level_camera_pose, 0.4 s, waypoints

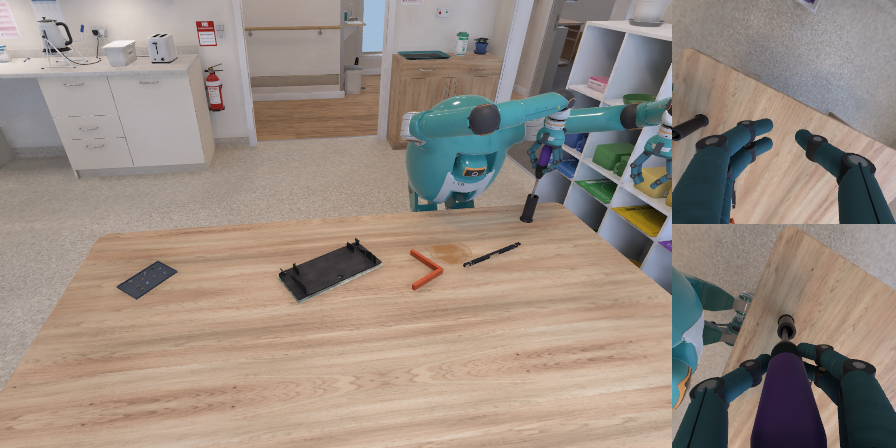R 730 606 1293, -1 100 0, 61 1 -79, 25, tips 0 -21 144, 12 22 146, -12 21 145. L 963 563 1099, 0 100 0, 52 0 -85, 24, tips 0 21 145, 12 -20 147, -12 -20 147. Base. Camera 1586, 0 55 84, 100 0 0
R682651573499600500561501421025t500500500i500500500m500500500 L741641525500600500552500415024t500500500i500500500m500500500 B500500500

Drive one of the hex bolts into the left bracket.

R682643574499600500561500421010t500528487i500477492m500479493 Lt500501500m500499500
